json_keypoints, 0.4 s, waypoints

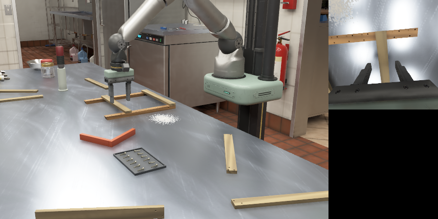R 621 24 52, 0 0 -100, 100 0 0, 60. Base. Camera 1177 1358 455, -47 -83 -30, -87 50 0
{"arm": {"points": [620.5, 23.8, 172.0, 581.0, 23.9, 51.9, 660.6, 23.9, 52.1]}, "base": [0.0, 0.0, 0.000]}

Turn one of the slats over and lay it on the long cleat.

{"arm": {"points": [621.0, 23.5, 208.7, 581.3, 23.6, 88.6, 661.0, 23.5, 88.7]}}
